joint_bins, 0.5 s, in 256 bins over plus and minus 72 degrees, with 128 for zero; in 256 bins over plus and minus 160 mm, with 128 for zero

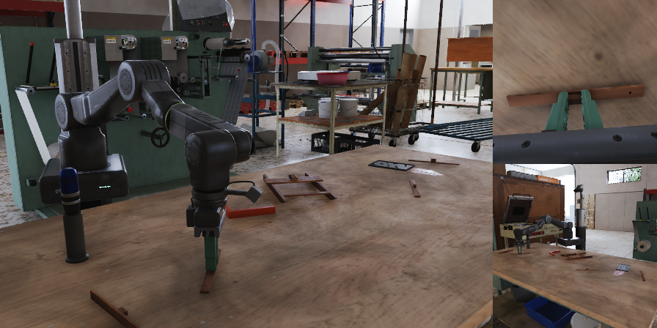R joints -24 82 18 0 79 135, 787 253 25, -1 0 -100, 93 -36 0, 17. Torso joints 439. Base. Camera 1611 68 420, -93 29 -23, 30 95 -1

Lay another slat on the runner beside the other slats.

120 110 154 128 121 118 0 128 128 128 128
